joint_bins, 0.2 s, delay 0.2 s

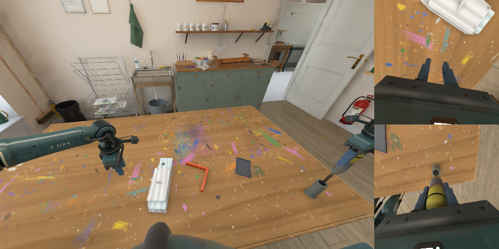R joints 85 97 -89 79 -89 86 -19, 310 -649 1005, 0 0 -100, 3 -100 0, 34. L joints 85 39 -103 89 -94 74 -36, 498 198 913, -1 0 -100, -100 -5 1, 30. Torso joints 458. Base. Camera 115 -16 1400, 79 -14 -60, -18 -98 0

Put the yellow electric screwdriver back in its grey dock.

123 126 123 127 131 118 128 0 128 128 128 128 128 128 128 69 128 128 128 128
